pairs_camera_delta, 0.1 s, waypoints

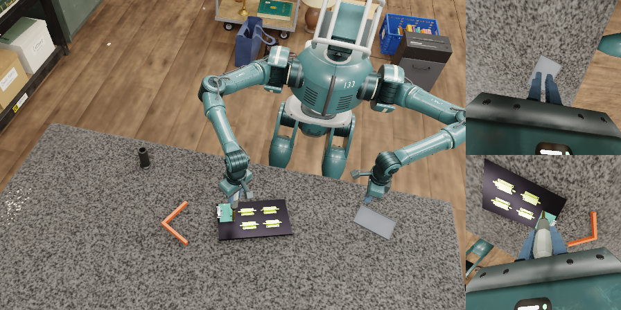R 7 148 1362, -2 61 79, -74 52 -43, 27. L 491 155 1409, -3 62 79, 32 -74 59, 10. Base. Camera 1359, 3 -62 -79

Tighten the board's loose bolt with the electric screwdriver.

R: position x=+1 y=+2 z=+3 grip=-27 | L: position x=+0 y=+0 z=+0 rotation rx=+0.5 ry=-0.5 rz=+0.5 grip=+1 | base forward=+0 left=+0 turn_left=+0.0
